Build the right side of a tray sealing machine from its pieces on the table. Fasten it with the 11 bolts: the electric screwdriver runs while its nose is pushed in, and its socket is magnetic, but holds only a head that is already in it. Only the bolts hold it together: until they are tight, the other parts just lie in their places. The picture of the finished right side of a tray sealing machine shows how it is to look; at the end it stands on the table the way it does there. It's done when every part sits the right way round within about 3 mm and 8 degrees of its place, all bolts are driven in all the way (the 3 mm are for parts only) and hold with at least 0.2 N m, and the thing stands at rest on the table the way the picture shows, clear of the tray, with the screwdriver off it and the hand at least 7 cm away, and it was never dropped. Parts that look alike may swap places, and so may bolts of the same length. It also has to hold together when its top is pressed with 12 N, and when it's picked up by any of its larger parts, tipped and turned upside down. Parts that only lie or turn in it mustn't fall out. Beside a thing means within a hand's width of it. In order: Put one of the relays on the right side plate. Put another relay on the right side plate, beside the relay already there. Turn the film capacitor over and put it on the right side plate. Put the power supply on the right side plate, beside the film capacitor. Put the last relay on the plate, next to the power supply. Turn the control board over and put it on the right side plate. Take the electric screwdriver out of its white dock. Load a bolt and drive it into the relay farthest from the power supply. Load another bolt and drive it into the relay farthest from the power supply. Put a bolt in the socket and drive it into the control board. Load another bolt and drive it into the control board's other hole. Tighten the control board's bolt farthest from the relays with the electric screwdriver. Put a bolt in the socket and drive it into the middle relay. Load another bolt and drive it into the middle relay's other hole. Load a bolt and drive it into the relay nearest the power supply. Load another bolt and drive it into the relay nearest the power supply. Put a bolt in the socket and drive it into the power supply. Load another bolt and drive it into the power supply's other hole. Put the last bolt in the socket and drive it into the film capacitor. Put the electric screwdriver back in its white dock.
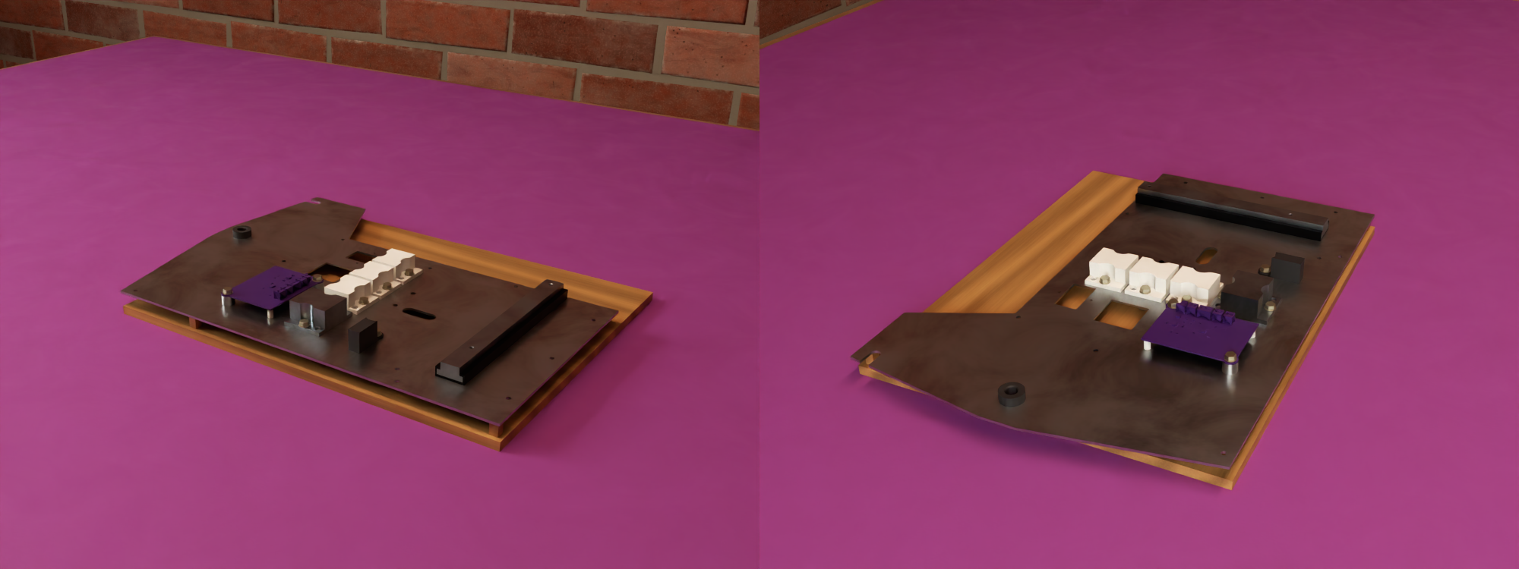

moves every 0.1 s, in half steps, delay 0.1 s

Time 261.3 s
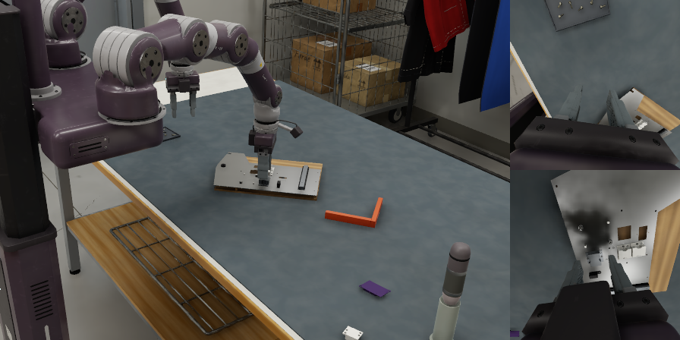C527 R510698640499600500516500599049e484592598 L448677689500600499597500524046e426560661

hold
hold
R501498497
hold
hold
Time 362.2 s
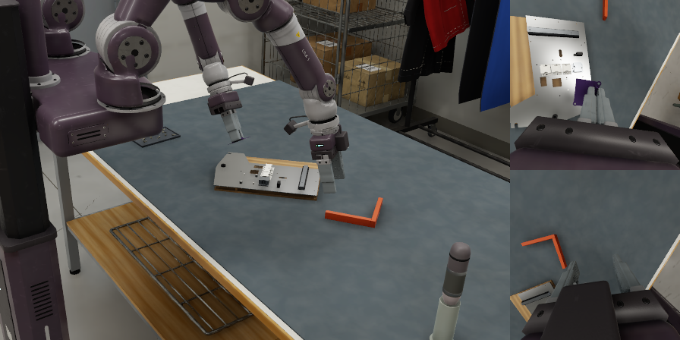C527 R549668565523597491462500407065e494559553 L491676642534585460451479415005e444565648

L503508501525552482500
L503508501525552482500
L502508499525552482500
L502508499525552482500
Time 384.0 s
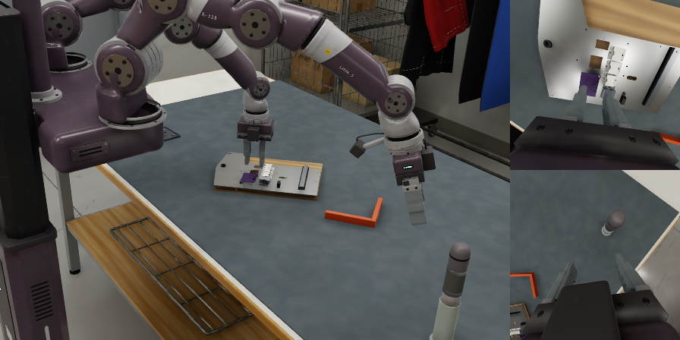C527 R579649503529595494481499402075e502562519 L503695646500600501599500484031e453592629

hold
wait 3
B500497500
B500487500
B500473500
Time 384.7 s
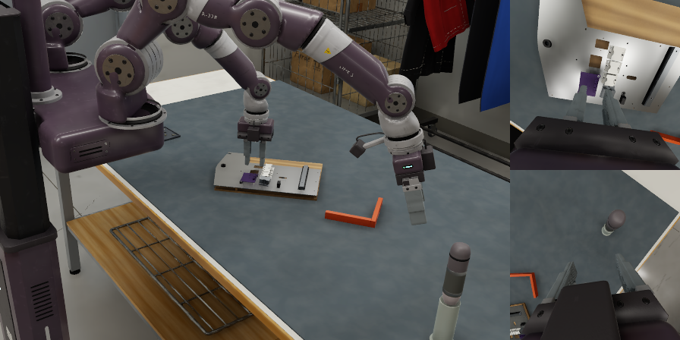C527 R580648502529595493481499402075e503562517 L504695645500600501599500484031e454592627

B500462501
B499458501
B499462500
B500474500
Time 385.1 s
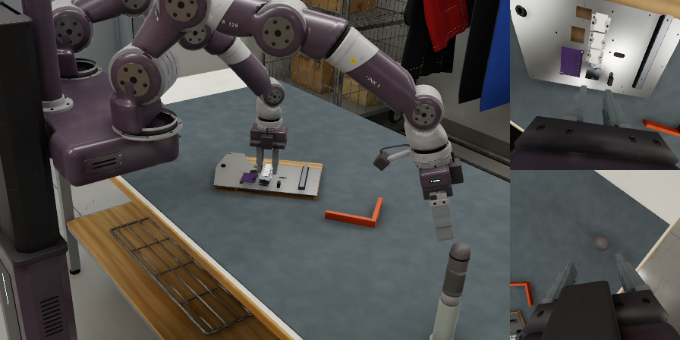C527 R590649489529596494481499402075e511562507 L513695631500600502599501484031e461592617

B500489500
L490500511497500499500
hold
hold
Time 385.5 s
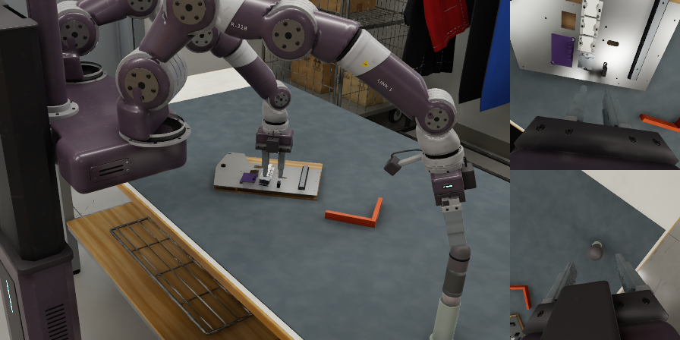C527 R592648487529595493481499402075e514561502 L515695629500600501599500484031e465592612

hold
hold
hold
hold
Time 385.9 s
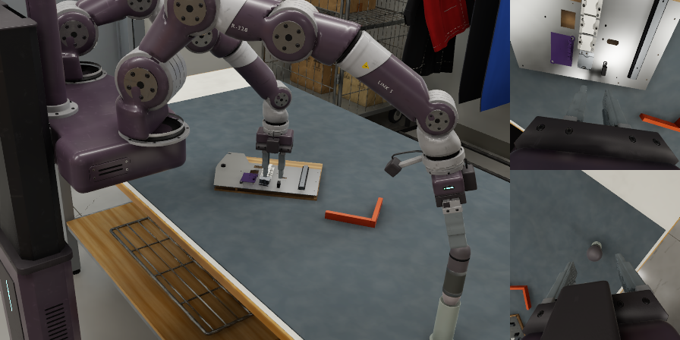C527 R593649485529596494481499402075e515562501 L516695628499600501599501484031e465592611

hold
hold
hold
hold
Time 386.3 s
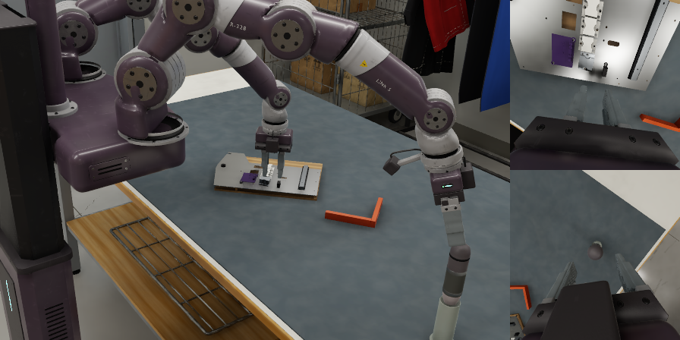C527 R592648486529595494481499402075e515562502 L515695628500600501599500484031e465592611

hold
hold
hold
hold
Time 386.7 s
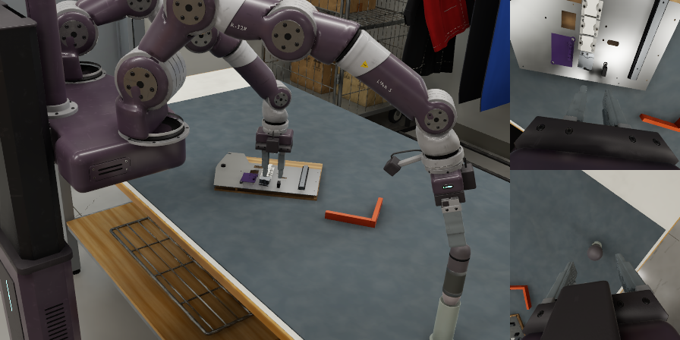C527 R592649486529595494481499402075e515562502 L515695628500600501599501484031e465592611

R498504501500500500492
R502520499
R506532499500500500484
R508538498
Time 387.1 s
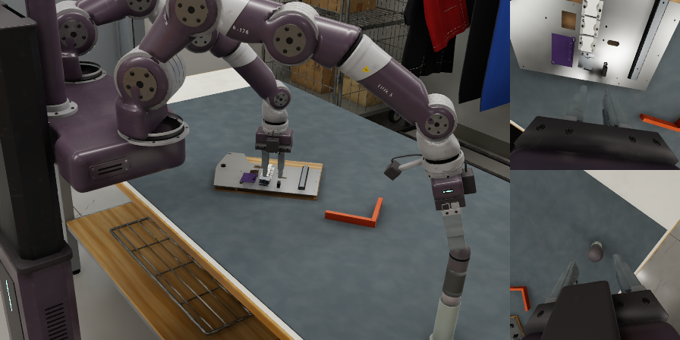C527 R593653486528596494481499402059e516566501 L515695628500600501599500484031e465592611

R511538499
R508534498
R506530499501500497496
R506530499
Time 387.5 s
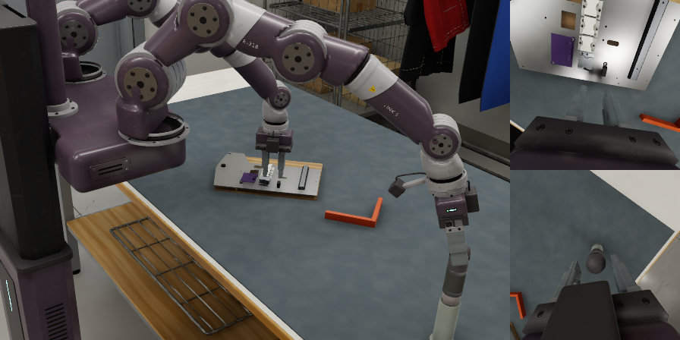C527 R596660485529596494481499402054e519571501 L516695628500600501599500484031e465592611

R505530497
R505524497
R504516498
R500506500
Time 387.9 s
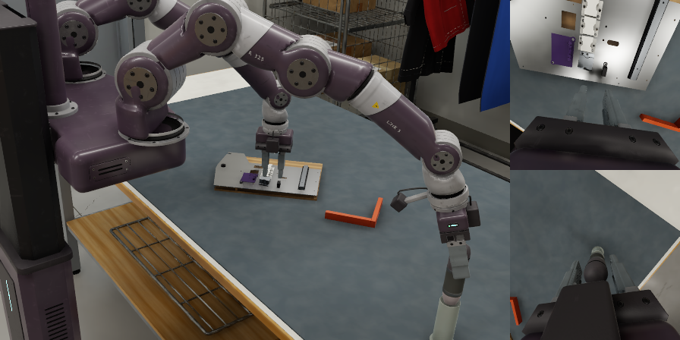C527 R598667485529596494481500402055e522578500 L516695628500600501599500484031e465592611

hold
hold
R496496500500500500460
R497498499500500500460
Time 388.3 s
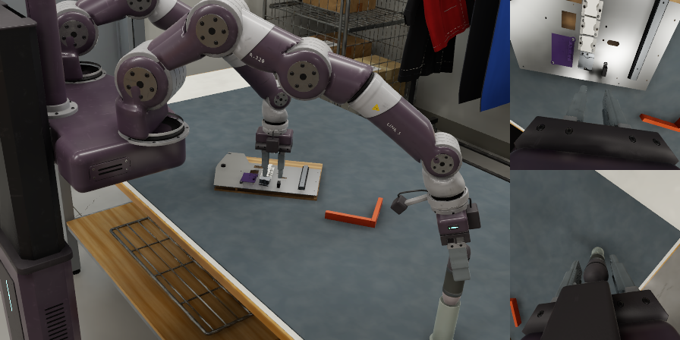C527 R598668485529595494481500402043e522578500 L515695628500600501599500484031e465592611

R498498501500500500460
R498498501500500500490
R498498501500500500490
R498498501500500500490
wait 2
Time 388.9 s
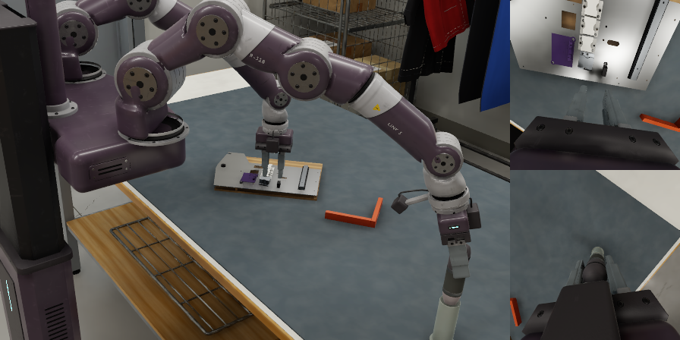C527 R598668485529596494481500402039e522578500 L515695628500600501599500484031e465592611

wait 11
R497496499
R496482500
R496464500
R496448500
R496436500
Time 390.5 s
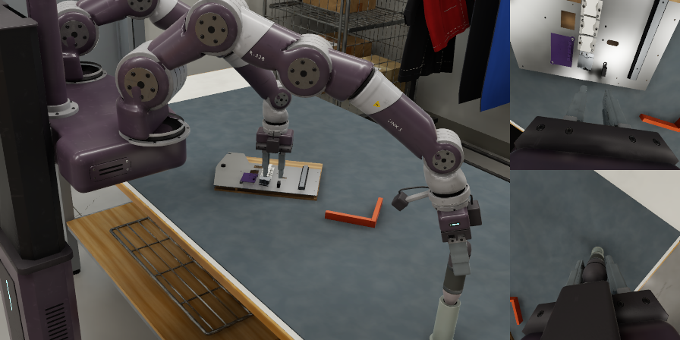C527 R598665485529596494481500402039e521576500 L516695628500600501599501484031e465592611

R496424502
R497414503
R499416503
R498422501
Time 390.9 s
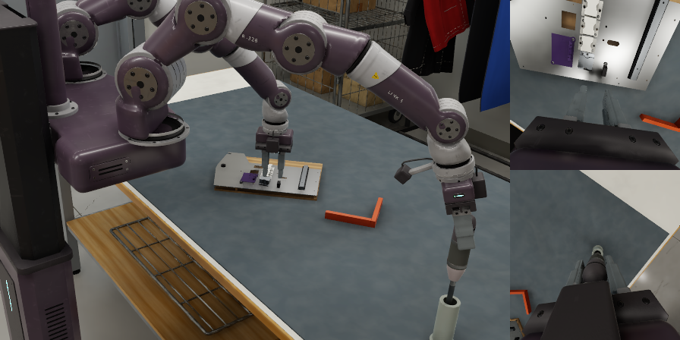C527 R597650485529596494481500402039e518566501 L515695628500600501599501484031e465592611

R497440499
R497460499
R498478501
hold
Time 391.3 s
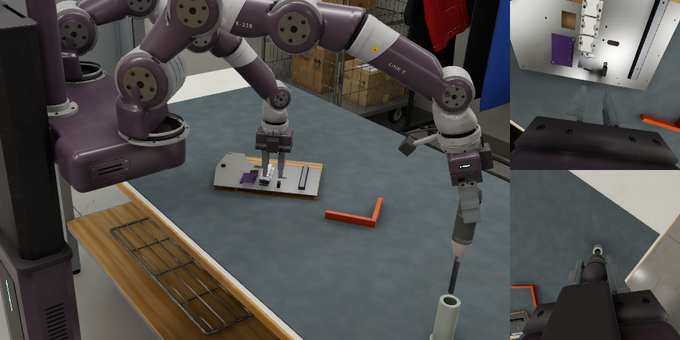C527 R597638485529596494481500402039e517559501 L515695628500600501599501484031e465592611

hold
hold
R496494500
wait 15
R490496511500496500500 L493498503500494500500
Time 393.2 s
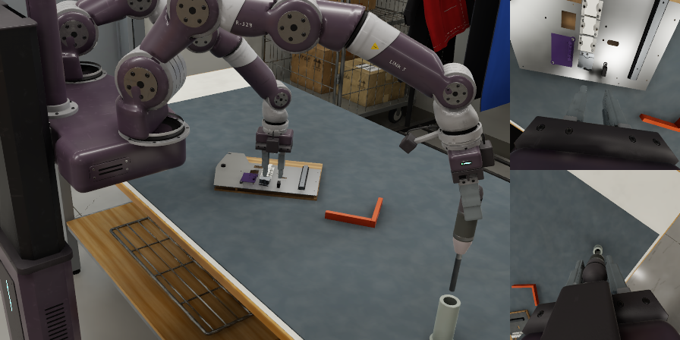C527 R597637485529596494481500402039e517558501 L516695628500600501599501484031e465592611

R480496529502492504500 L488498508500484500500
R465496553505486506500 L481496515500470500500
R453496575508480507500 L474496521499458498505
R445496587509478509500 L470496525499450498500
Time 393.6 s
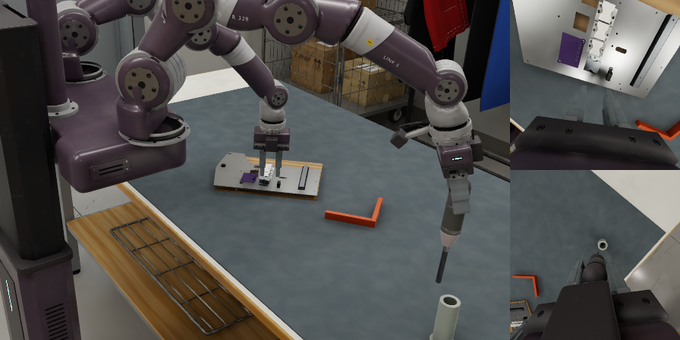C527 R593638493526597499489502401039e515556503 L513695630499600501600501500031e464591612

R443496592509476511500 L465496525500444500500
R441498593511474510500 L465496525500440500500
R439500592513472509500 L466498527500440500500
R437500593514472507500 L465500525500442500500
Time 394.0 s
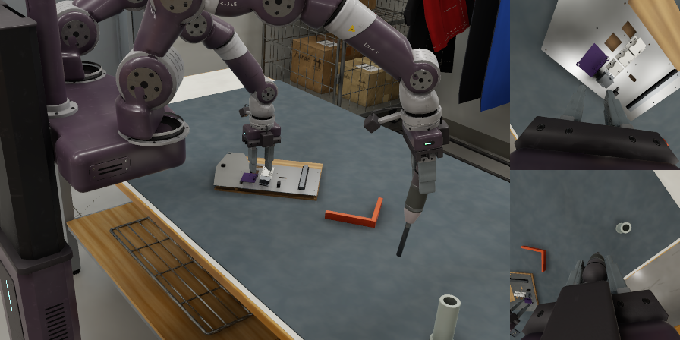C527 R581638513518598510507509401039e509550510 L506695636500600501590500543036e461587616

R438498595514474507500 L464498527500442500500
R438498595514474507500 L464498527500442500500
R436498595514474507500 L464498527500440500500
R436500595514474507500 L464498527500440500500
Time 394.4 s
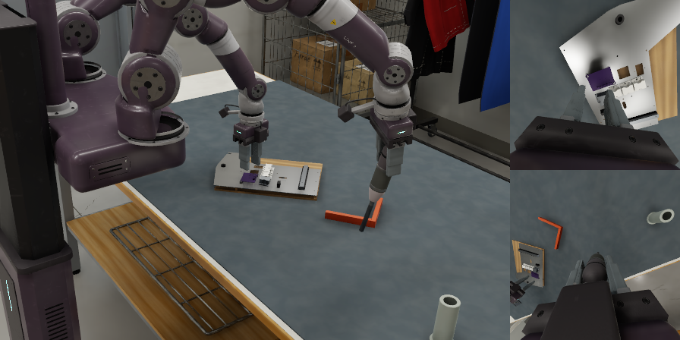C527 R568639534511597523526519405039e504547516 L499695642500600501563500578036e458585620

R439498596515474504500 L464496527500442500500
R440496596517474503500 L465498529500442500500
R439496592517474503500 L467498528500442500505e482502517
R439496592516474501500 L466498527500442500500
